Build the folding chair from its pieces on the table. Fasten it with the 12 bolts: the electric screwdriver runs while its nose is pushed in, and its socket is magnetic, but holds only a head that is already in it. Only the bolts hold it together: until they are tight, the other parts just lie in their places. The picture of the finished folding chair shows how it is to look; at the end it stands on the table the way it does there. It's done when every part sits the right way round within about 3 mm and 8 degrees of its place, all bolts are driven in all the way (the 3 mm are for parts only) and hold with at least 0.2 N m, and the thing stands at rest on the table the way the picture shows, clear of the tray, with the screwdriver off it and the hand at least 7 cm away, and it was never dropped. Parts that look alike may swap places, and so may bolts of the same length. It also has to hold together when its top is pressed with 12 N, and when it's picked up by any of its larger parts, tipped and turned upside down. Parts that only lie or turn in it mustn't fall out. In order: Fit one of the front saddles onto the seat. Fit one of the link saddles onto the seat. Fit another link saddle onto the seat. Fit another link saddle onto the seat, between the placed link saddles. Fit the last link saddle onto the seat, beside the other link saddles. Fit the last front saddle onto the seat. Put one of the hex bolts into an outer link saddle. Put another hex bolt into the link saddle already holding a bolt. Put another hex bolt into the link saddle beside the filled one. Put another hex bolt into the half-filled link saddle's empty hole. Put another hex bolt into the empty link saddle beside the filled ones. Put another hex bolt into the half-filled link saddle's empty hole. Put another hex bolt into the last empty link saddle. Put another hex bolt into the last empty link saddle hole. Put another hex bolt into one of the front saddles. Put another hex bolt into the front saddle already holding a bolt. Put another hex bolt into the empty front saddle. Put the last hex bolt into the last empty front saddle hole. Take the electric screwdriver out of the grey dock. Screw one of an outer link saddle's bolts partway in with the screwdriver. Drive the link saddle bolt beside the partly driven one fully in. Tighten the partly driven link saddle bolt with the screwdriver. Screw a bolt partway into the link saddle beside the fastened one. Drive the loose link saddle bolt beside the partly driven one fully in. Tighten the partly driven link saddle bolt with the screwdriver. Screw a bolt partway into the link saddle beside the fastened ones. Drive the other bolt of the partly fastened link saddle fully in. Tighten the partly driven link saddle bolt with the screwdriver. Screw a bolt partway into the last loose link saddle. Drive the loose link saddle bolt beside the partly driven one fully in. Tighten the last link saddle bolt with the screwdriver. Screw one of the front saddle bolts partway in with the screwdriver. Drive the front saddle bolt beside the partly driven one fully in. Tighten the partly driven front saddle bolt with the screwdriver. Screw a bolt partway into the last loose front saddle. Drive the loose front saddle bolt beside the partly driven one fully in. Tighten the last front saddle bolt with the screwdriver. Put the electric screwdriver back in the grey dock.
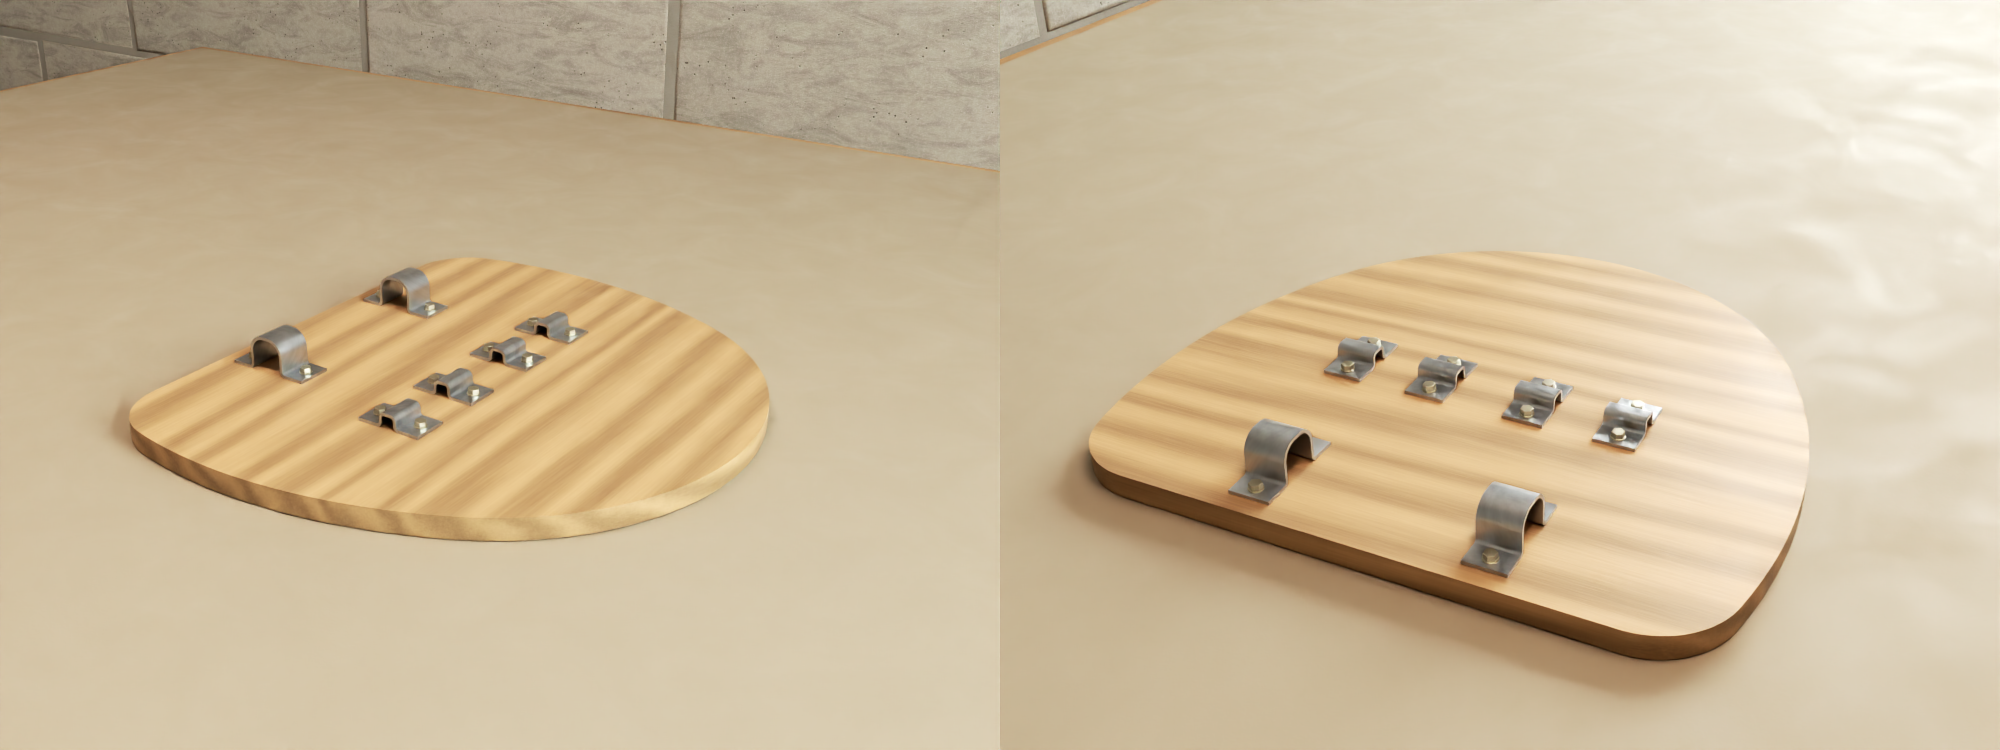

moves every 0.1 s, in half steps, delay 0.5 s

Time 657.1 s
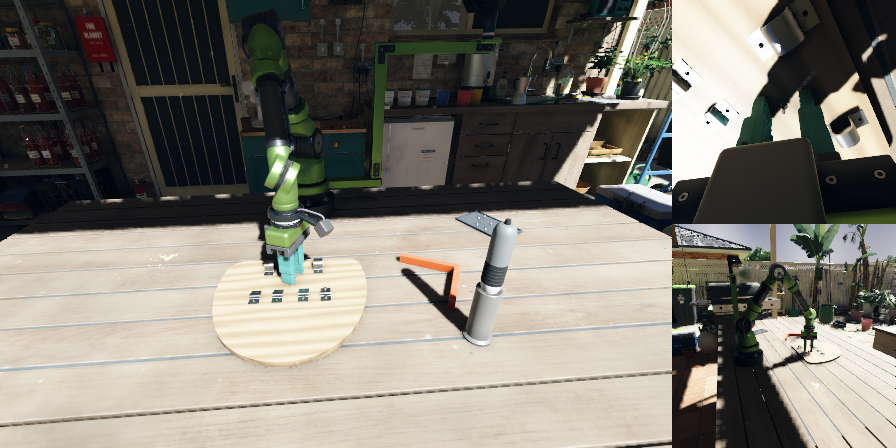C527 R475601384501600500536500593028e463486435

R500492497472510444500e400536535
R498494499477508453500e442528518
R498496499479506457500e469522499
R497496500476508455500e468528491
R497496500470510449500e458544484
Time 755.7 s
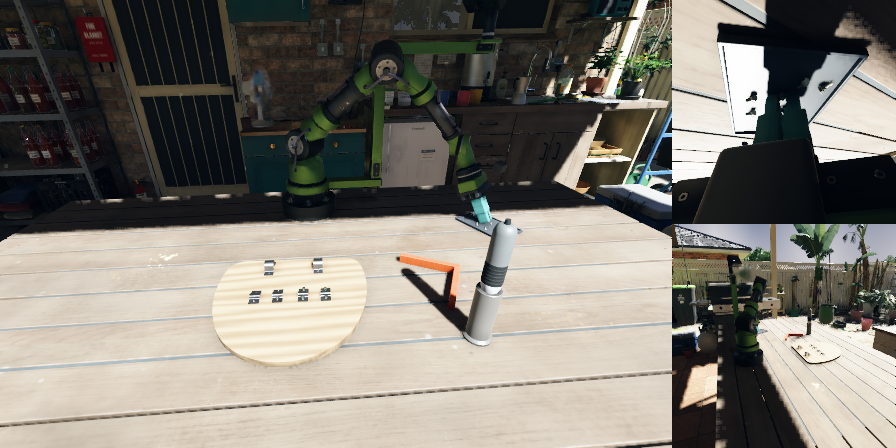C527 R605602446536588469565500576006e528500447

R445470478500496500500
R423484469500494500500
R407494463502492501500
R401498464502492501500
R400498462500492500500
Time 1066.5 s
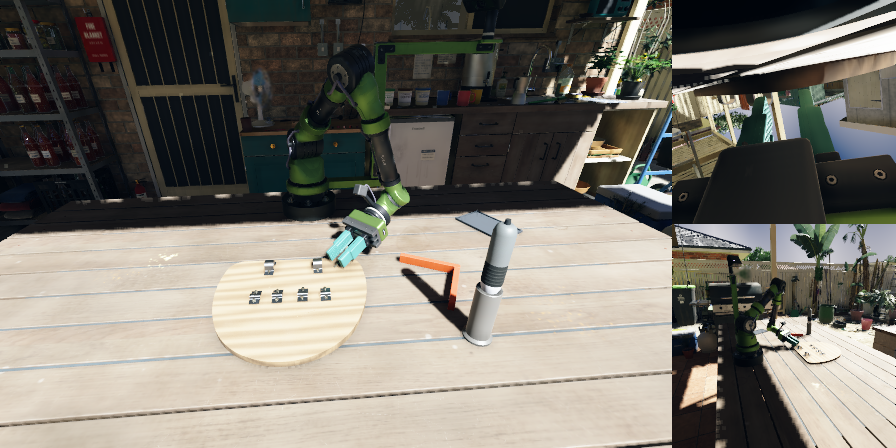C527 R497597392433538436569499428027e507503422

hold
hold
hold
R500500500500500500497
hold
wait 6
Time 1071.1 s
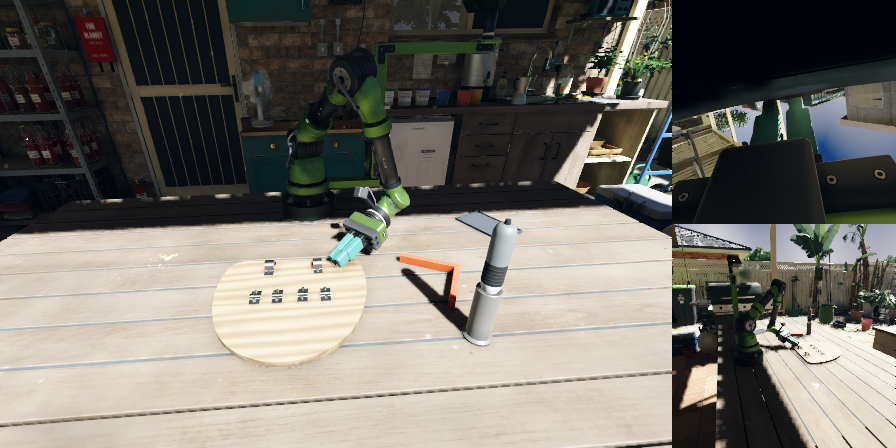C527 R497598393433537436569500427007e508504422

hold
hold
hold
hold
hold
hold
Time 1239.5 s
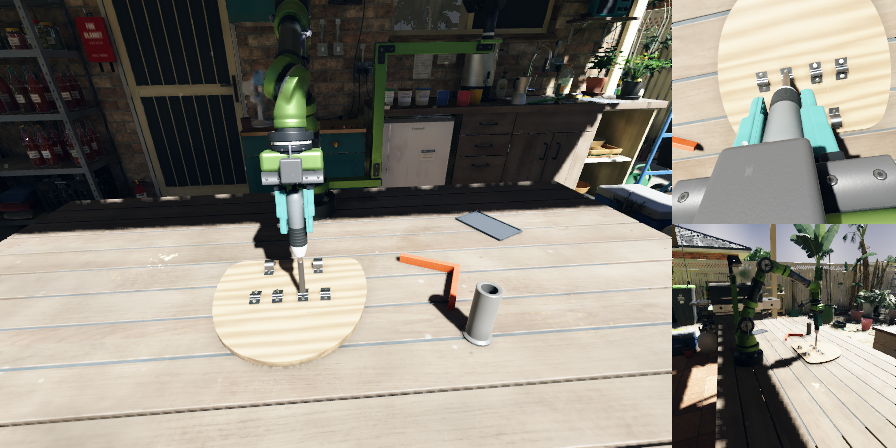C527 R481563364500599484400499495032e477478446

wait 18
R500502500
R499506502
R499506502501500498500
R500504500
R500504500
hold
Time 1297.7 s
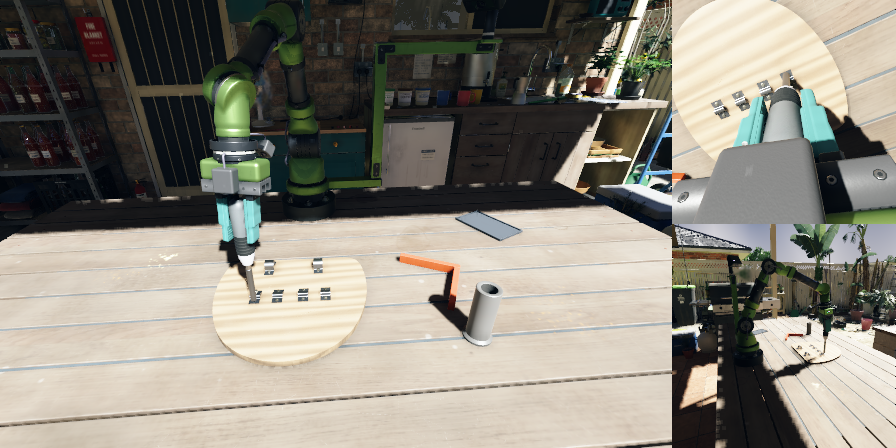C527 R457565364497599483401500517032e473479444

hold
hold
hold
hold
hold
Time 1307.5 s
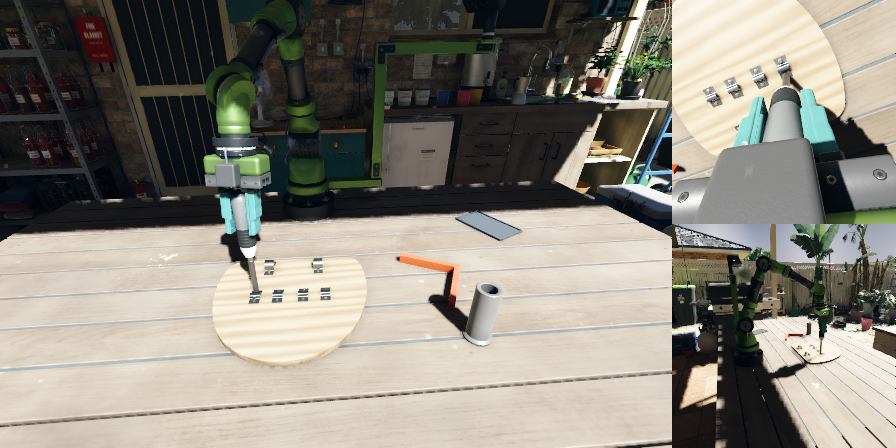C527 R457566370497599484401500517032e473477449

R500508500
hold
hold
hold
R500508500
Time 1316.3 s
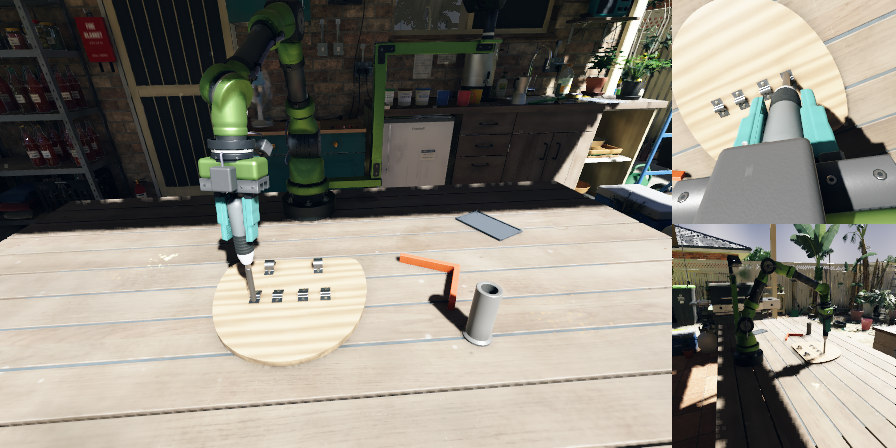C527 R458565364496599484401499516032e473479444

R498502499
R500500497
R501500498
hold
R502500501
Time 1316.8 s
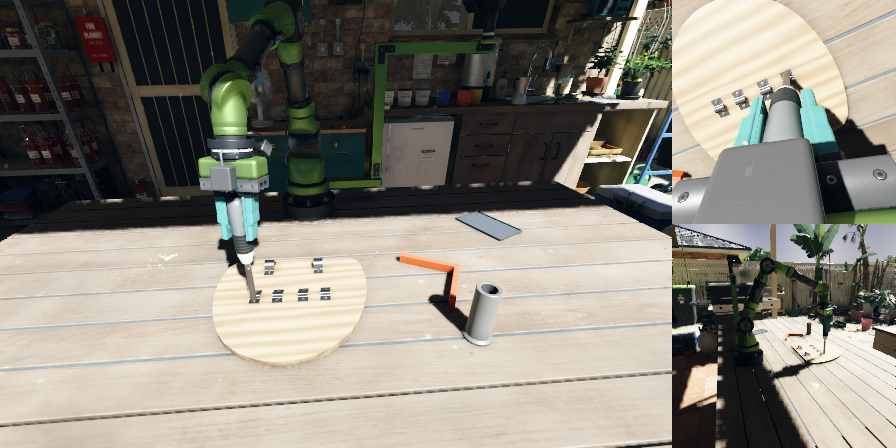C527 R457565364497599483401500516032e473479444

hold
hold
hold
hold
hold
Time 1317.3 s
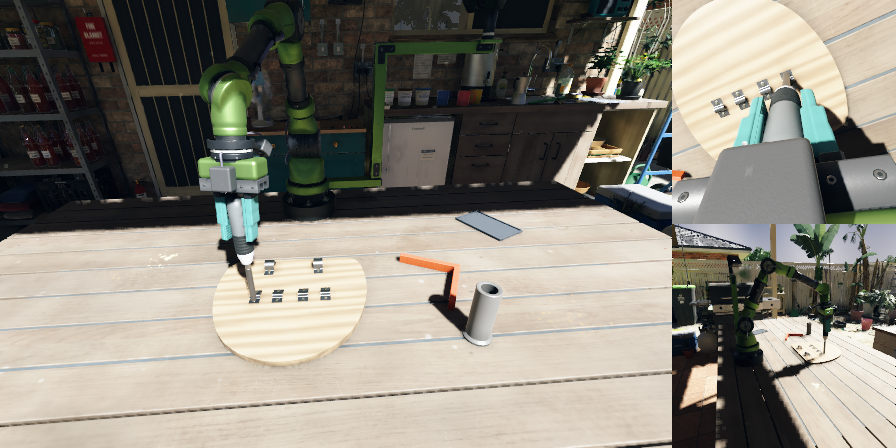C527 R457565364497599484401500516032e473479444

R500500500
R500504500
R500510500
R500514500
hold
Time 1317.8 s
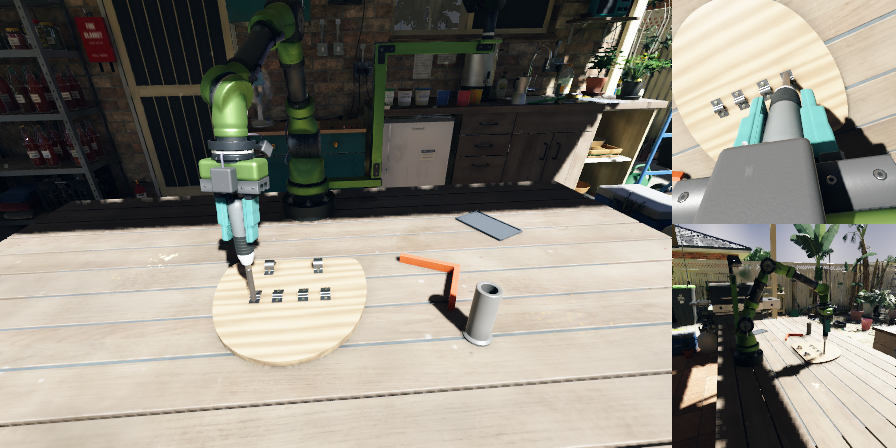C527 R457565364497599484401500516032e473479444

hold
hold
hold
hold
hold
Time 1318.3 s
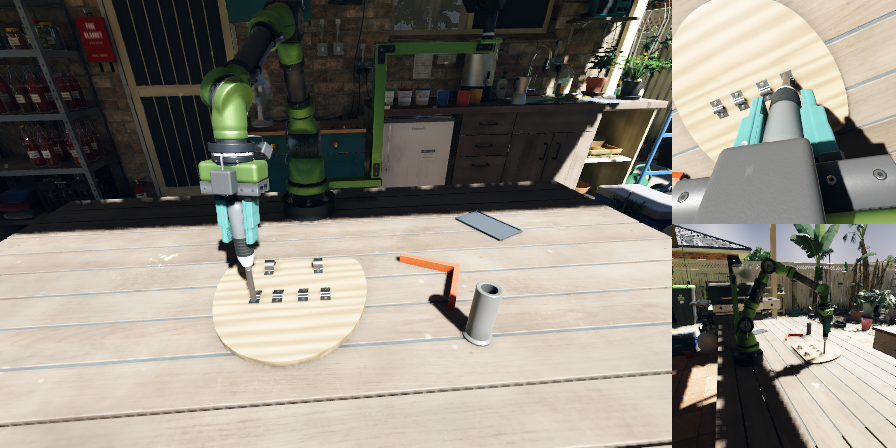C527 R457566364497599484401500516032e473480443

R500510500
hold
hold
hold
hold
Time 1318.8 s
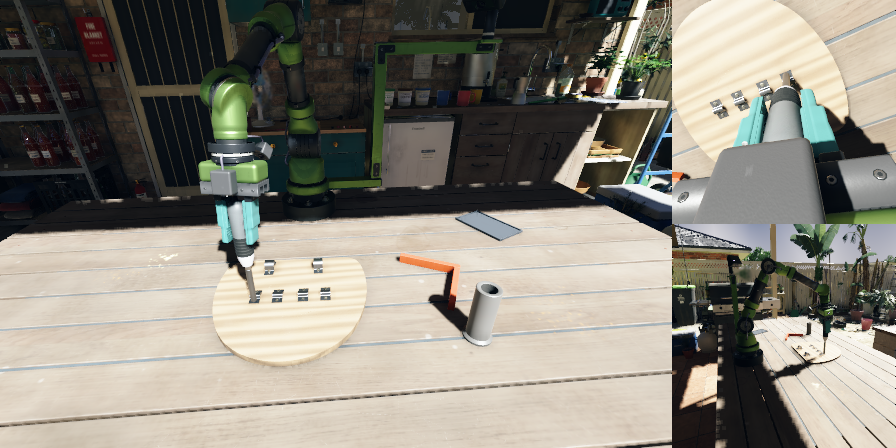C527 R457566364497599484401500516032e473480443

R500510503
hold
hold
R500508500
hold
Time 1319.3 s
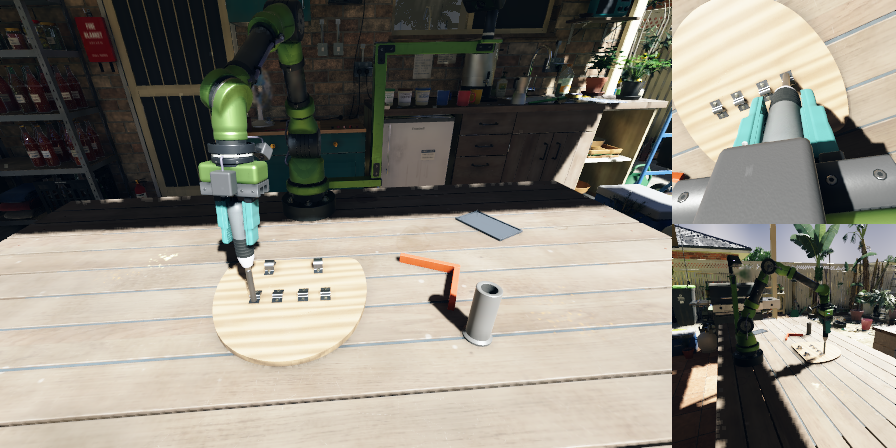C527 R457566363497599485401500516032e473480443

R500510500
R499510502500502500500
hold
hold
hold
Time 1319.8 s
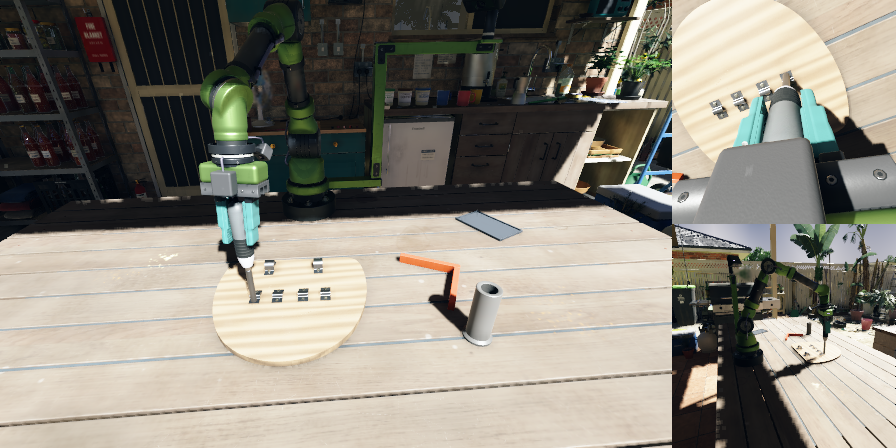C527 R457566364497599484401500516032e473480443

R500510500
hold
hold
hold
hold
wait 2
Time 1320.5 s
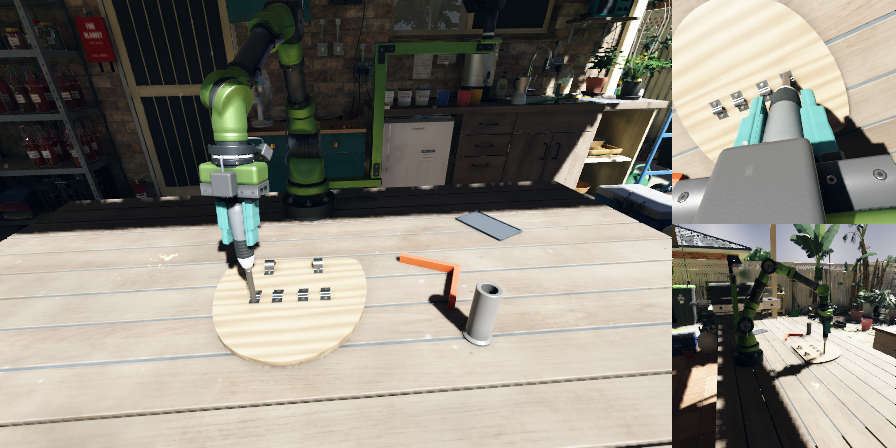C527 R457567363497599485401500517032e473480443

hold
hold
hold
hold
hold
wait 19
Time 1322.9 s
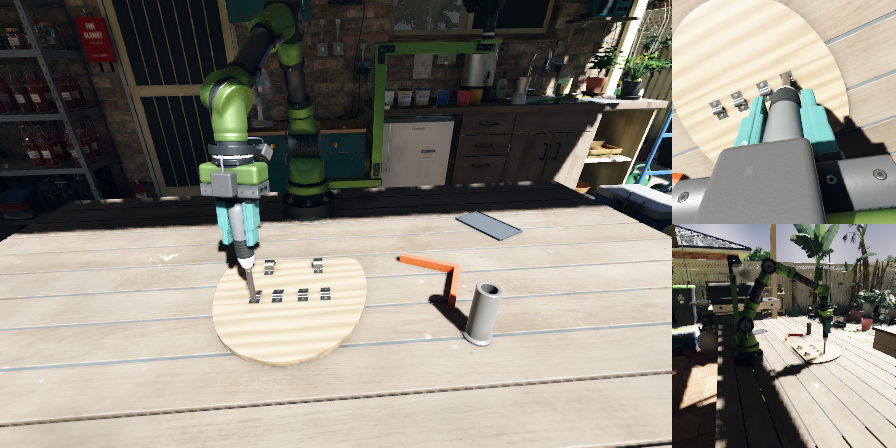C527 R457567363497599485401500517032e473480443

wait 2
R499506502
R499502502500496500500
R499500502500494500500
R500498500500492500500
R502494501499492502500
R502492501499494502500
R500484500
R500478500
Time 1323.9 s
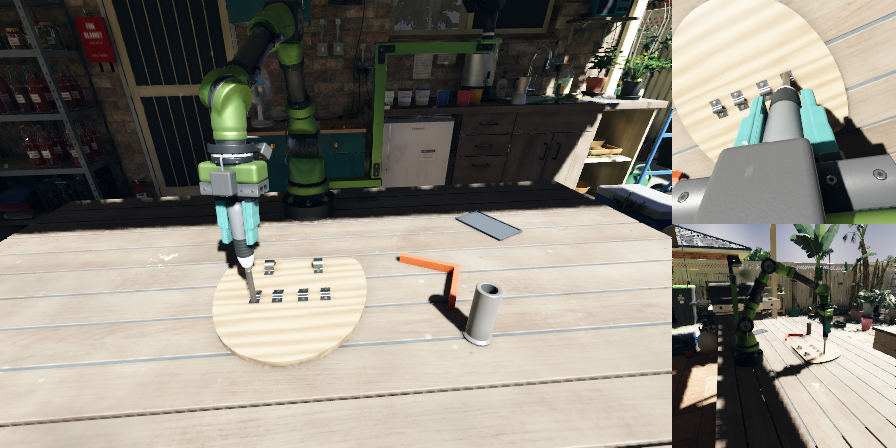C527 R457566364498599484401500514032e473480443

R502482501
hold
hold
hold
hold
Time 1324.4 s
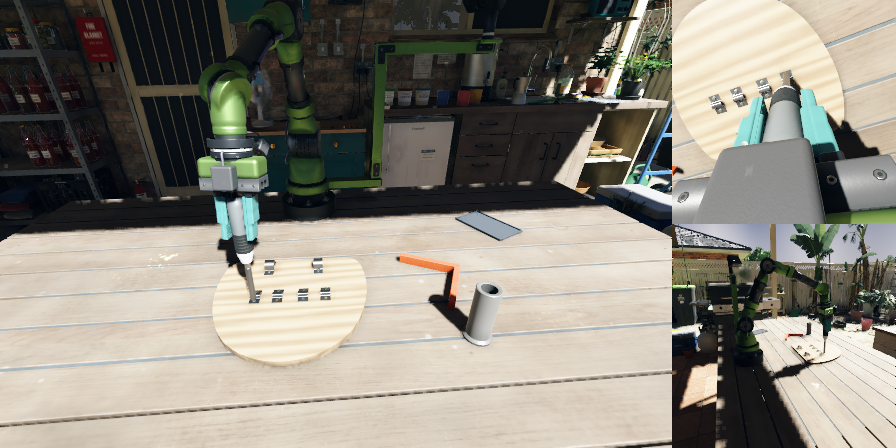C527 R458563364498599484401500510032e473479444

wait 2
R498496499
R498492499
R497486500
R497480503
R501478514501500498500
R505484537501504498500
R508490558500506500500
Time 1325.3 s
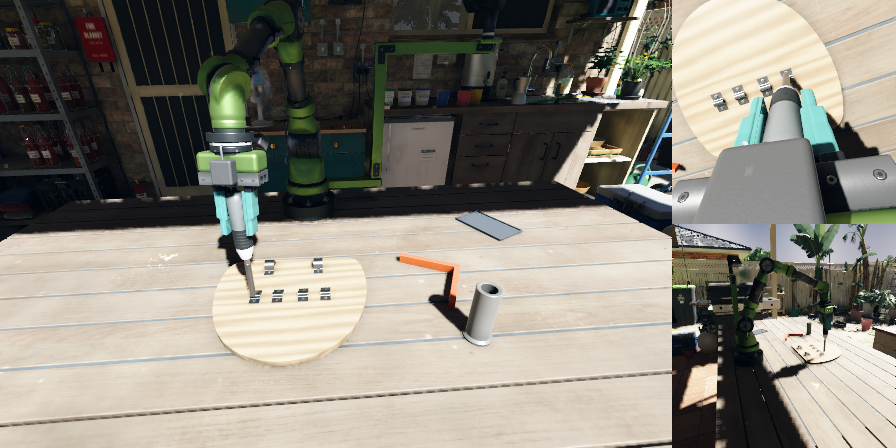C527 R457562364498599484401500510032e473479445

R509494572500508500500
R510498573502508501500
R508502566503506500500
R507508549501504498500
R503518527500504500500
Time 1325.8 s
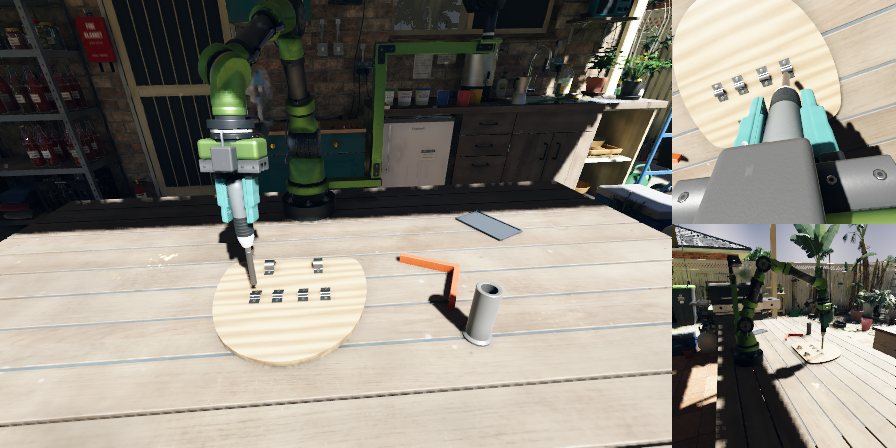C527 R458558373498599484401500513032e474476452

R501522508
R502518501
R501510498
hold
hold
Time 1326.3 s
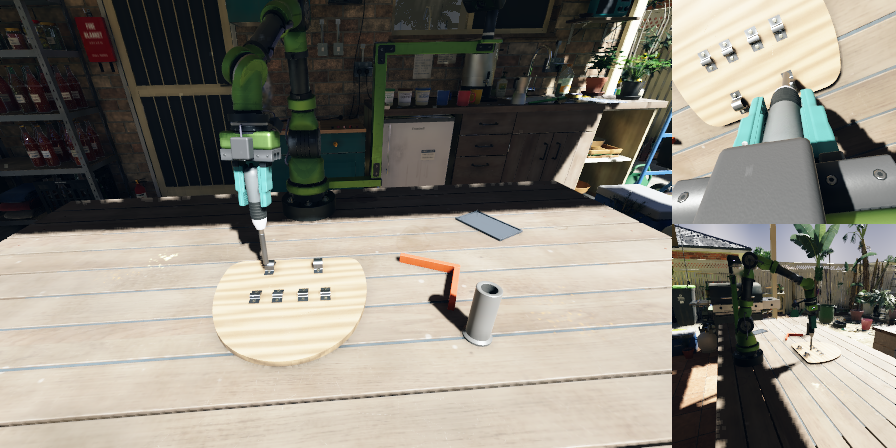C527 R460560385497599484402500518032e475473465

R500498500
hold
hold
hold
hold
hold
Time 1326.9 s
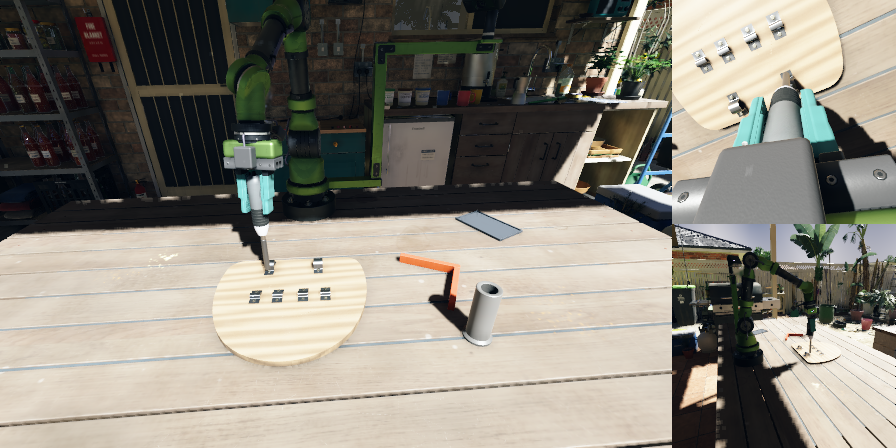C527 R460563385497599484402499518032e475473464

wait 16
R500502503
R500508506
R502508507
R502506504
hold
R500504500
hold
hold
R500502500
hold
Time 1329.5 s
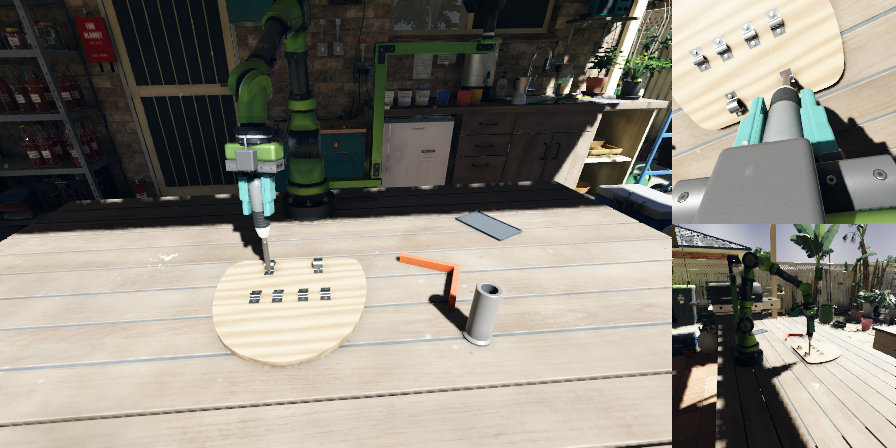C527 R461564386497599484402500518032e475473464

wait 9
R500504500
R501506498
R501508498
R501508498
R502508501498500499500
hold
R500506503
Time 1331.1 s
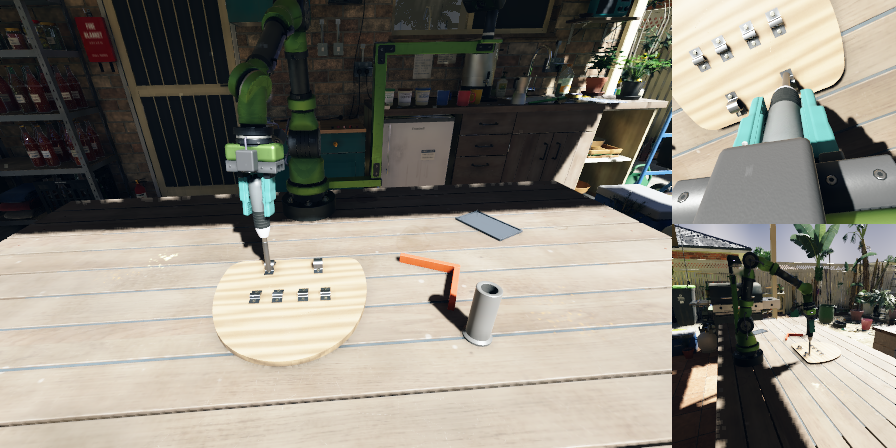C527 R461565386497599484402499518032e475473464

hold
R499506502
R498506499
hold
R501504498
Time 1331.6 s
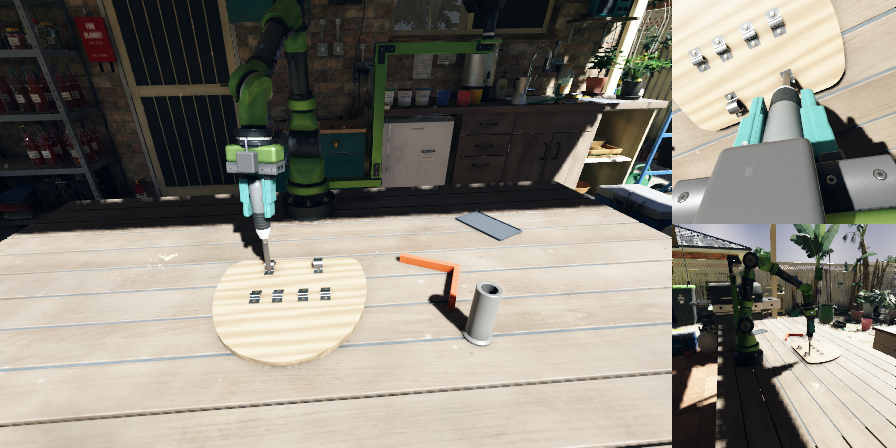C527 R461565386497599484402499518032e475473464

R502502501
R502500501
hold
hold
hold
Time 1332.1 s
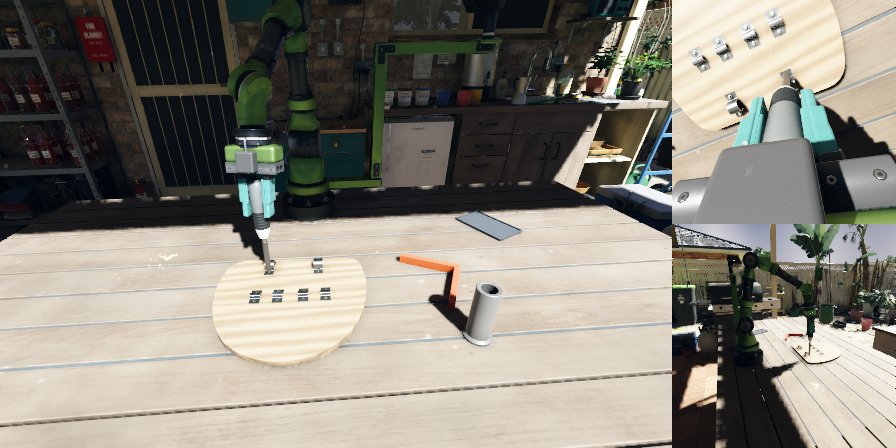C527 R460565386497599485402500518032e475474463

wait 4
R496502505497500497500
R488500516489500491500
R479500527482500484500
R476502530480500483500
R476504527482500484500
R478506526485500484500
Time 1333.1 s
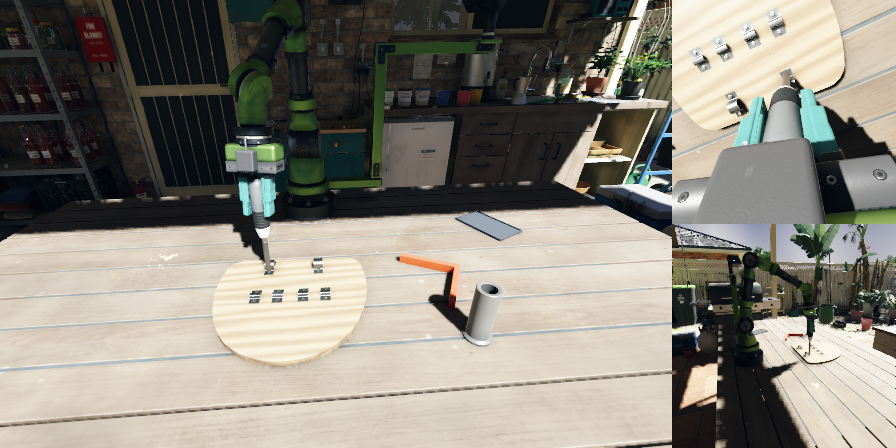C527 R460565387497599483402500518032e475473465

R480508523488500487500
R489510512
R497510503
hold
hold
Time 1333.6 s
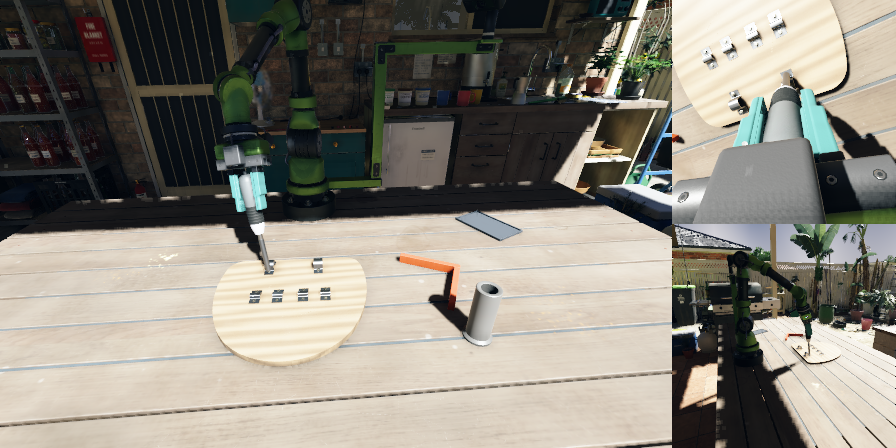C527 R454565393513593465403519516032e475473475

R502508504
R506506500507498504500
R512500489515498510500
R520496480522500517500
R522496474524500518500
R522498474523500520500
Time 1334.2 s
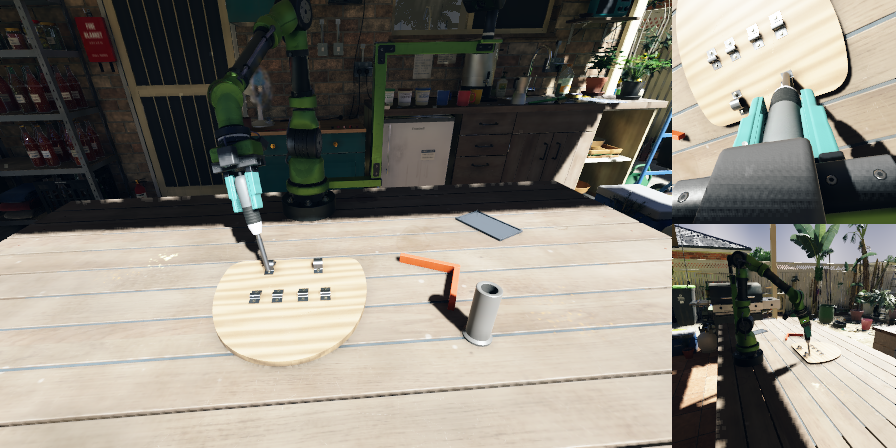C527 R453566394516591461404524515032e474473475

R522500474523500520500
R519500479518500516500
R511500488509500508500
hold
hold
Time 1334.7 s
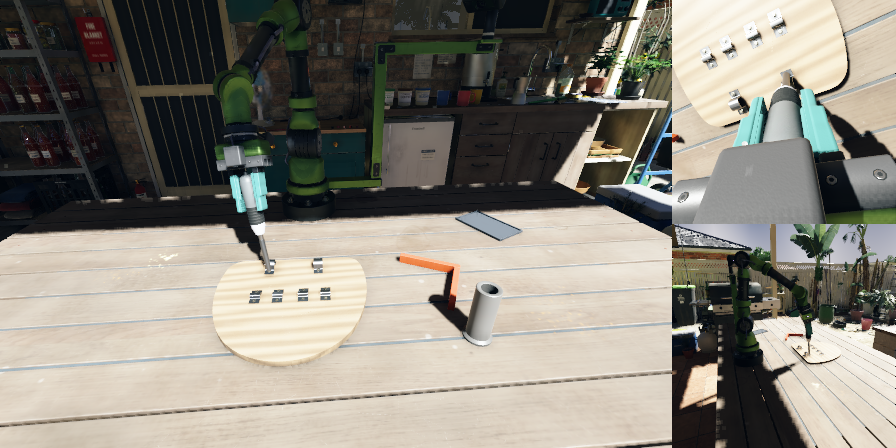C527 R457565390506597475402511518032e475473469

hold
hold
hold
hold
hold
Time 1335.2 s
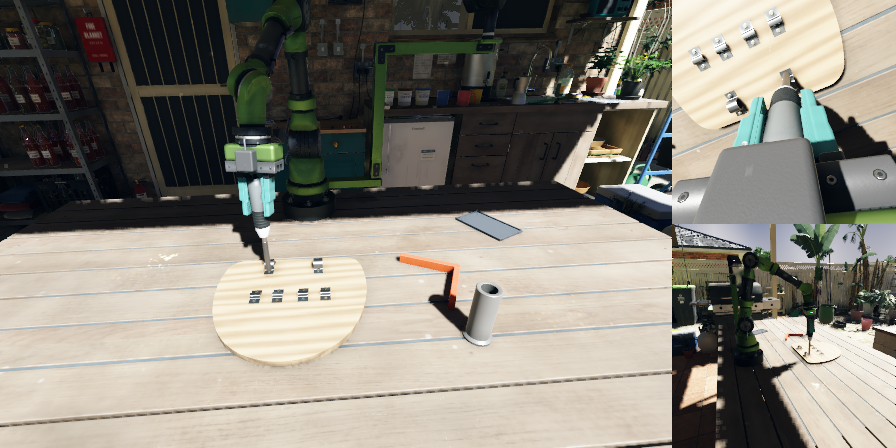C527 R460565387497599485402500518032e475473464

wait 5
R501502498
hold
R501504496
R501508496
R501508498
R504506501
R503506503
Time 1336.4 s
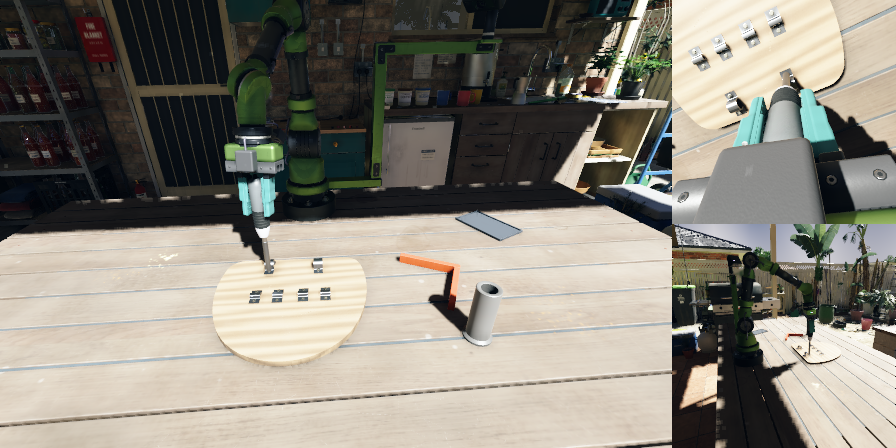C527 R460565386497599485402500518032e475473464

R500504503
R499504502
R497504500
R498506499
R500506497500500500500
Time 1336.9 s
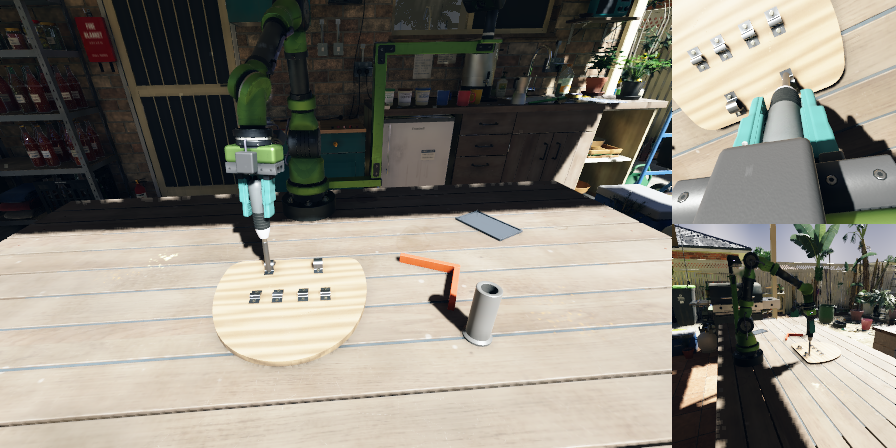C527 R461565386496599485402499518032e475474463

R501504498
R503500500
R502500501
hold
hold
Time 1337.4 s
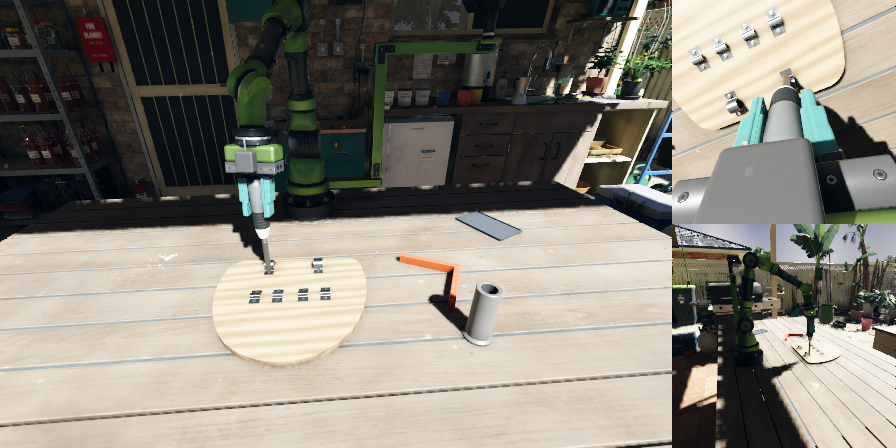C527 R460565386497599485402500518032e475474463

hold
hold
hold
hold
hold
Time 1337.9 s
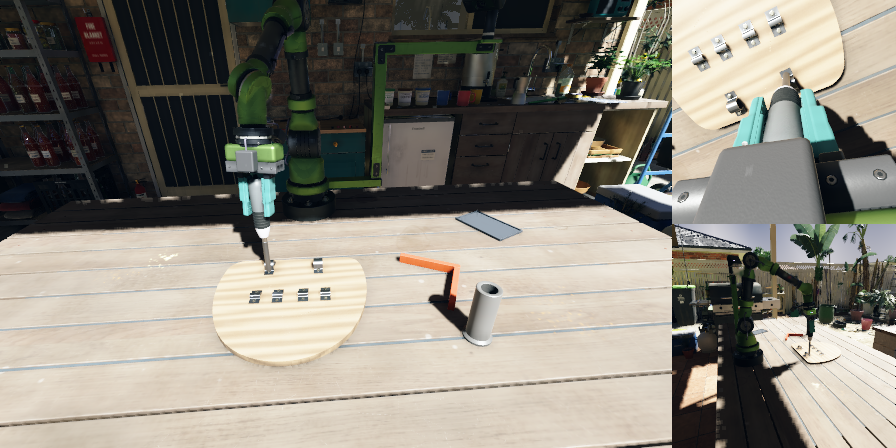C527 R460565386497599485402499518032e475473464

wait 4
R502502501498500499500
R494502513490500494500
R486502528479500487500
R481502534475500486500
R482504535475500486500
R481508534478500486500
R484512531479500487500
R490512520488500492500
R498510509
R499508502
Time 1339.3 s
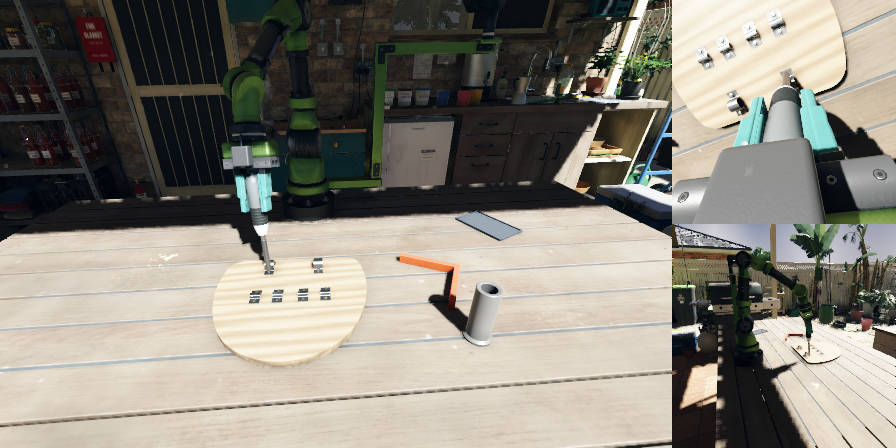C527 R457565393507594467402513517032e475473476

hold
R500508503
R503508503
R508500491516500506500
R515492476526498512500
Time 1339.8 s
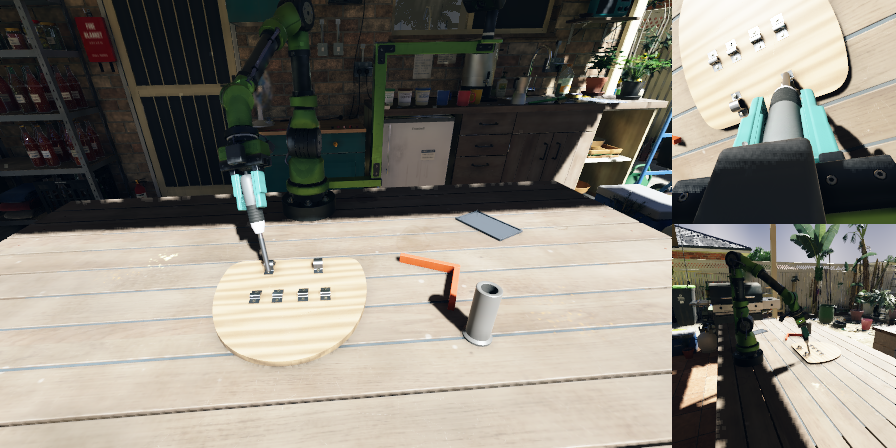C527 R455566397513588455403521515032e475473481

R519492469532498515500
R521494468529500515500
R521498468528500514500
R519500469525500514500
R513500479516500509500
